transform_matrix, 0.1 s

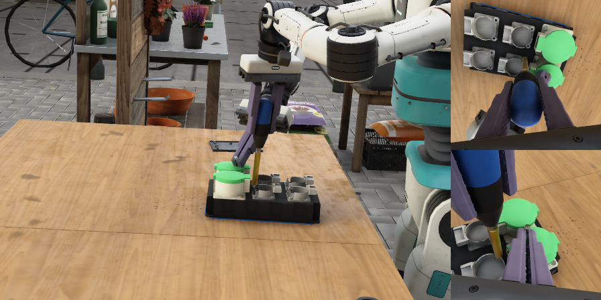R 483 135 867, 32 73 -61, 92 -40 0, 3. L 438 149 953, 9 -15 -98, 89 46 1, 36. Base. Camera 337 1789 1363, 10 -96 -27, -99 -12 6
right matrix: 0.242 0.916 0.321 0.483 0.557 -0.402 0.727 0.135 0.794 0.003 -0.607 0.867; gripper: 0.003
left matrix: -0.452 0.887 0.094 0.438 0.874 0.461 -0.154 0.149 -0.180 0.012 -0.984 0.953; gripper: 0.036
base: 0.000 0.000 0.000

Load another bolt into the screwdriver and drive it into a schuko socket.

right matrix: 0.257 0.913 0.317 0.483 0.575 -0.407 0.709 0.132 0.777 0.000 -0.630 0.854; gripper: 0.000
left matrix: -0.463 0.885 0.047 0.436 0.881 0.465 -0.087 0.152 -0.099 0.001 -0.995 0.952; gripper: 0.033
